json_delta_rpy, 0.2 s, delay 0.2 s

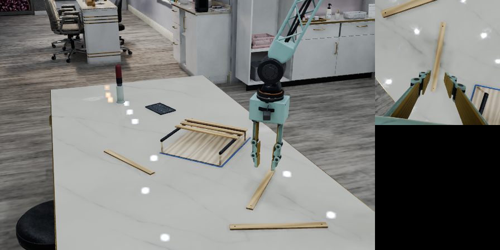R 489 -350 81, 0 -2 -100, 76 -65 1, 48. Base. Camera 1142 904 786, -26 -89 -38, -96 29 -1

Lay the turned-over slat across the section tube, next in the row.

{"arm": {"position": {"x": 8.4, "y": 9.4, "z": -4.5}}}
